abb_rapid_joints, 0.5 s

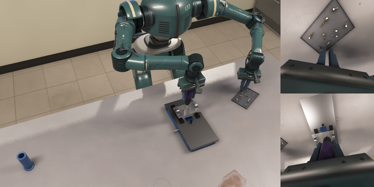R joints 92 26 -89 93 -88 92 -114, 473 -82 194, 0 0 -100, 2 -100 0, 35. L joints 39 63 -53 107 -113 86 7, 402 331 34, 0 0 -100, -50 -86 1, 11. Torso joints 367. Base. Camera 1119 -560 1091, -62 23 -75, 35 94 0
T_ROB_R: MoveAbsJ [92.1,26.3,-89.3,92.9,-88.3,91.7,-114.1], vmax, fine, tool0;
T_ROB_R: g_MoveTo 34.6;
T_ROB_L: MoveAbsJ [38.7,63.4,-52.8,107.4,-112.9,86.3,7.4], vmax, fine, tool0;
T_ROB_L: g_MoveTo 11.1;
Set_torso [366.6];
Set_base [0.0,0.0,0.0];

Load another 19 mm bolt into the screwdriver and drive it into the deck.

T_ROB_R: MoveAbsJ [91.4,26.4,-89.5,92.5,-88.3,91.1,-114.3], vmax, fine, tool0;
T_ROB_R: g_MoveTo 0.0;
T_ROB_L: MoveAbsJ [39.3,62.1,-53.2,105.9,-113.4,86.5,5.7], vmax, fine, tool0;
Set_base [0.0,-0.1,0.0];
